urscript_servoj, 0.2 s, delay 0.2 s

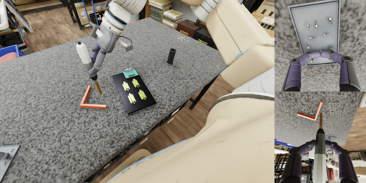R joints 104 39 -73 109 -72 14 10, 425 -104 259, 20 57 -79, -93 36 2, 20, tips 0 -18 145, 0 18 146. L joints 96 33 -115 73 -69 9 3, 467 332 1, 0 0 -100, 62 79 0, 0, tips 0 8 130, 0 -6 130. Torso joints 416. Base. Head -37 52. Camera 91 -45 518, 49 -37 -79, -60 -80 0
servoj([1.8171, 0.6843, -1.2660, 1.9026, -1.2584, 0.2473, 0.1793]) # right
rq_move(215) # right
set_thumb([0.000, -0.018, 0.145]) # right
set_index([0.000, 0.018, 0.146]) # right
servoj([1.6807, 0.5747, -2.0005, 1.2689, -1.2040, 0.1645, 0.0497]) # left
rq_move(255) # left
set_thumb([0.000, 0.008, 0.130]) # left
set_index([0.000, -0.006, 0.130]) # left
set_torso([0.416])
set_base([0.000, 0.000, 0.0000])
set_head([-0.6460, 0.9069])

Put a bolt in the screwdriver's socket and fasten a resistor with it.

servoj([1.8302, 0.6814, -1.2620, 1.8959, -1.2659, 0.2587, 0.1813]) # right
rq_move(245) # right
set_thumb([0.000, 0.014, 0.128]) # right
set_index([0.000, -0.027, 0.113]) # right
servoj([1.6423, 0.5883, -1.8998, 1.2506, -1.2733, 0.1160, 0.0121]) # left
set_thumb([0.000, 0.000, 0.125]) # left
set_index([0.000, 0.006, 0.123]) # left
set_torso([0.412])
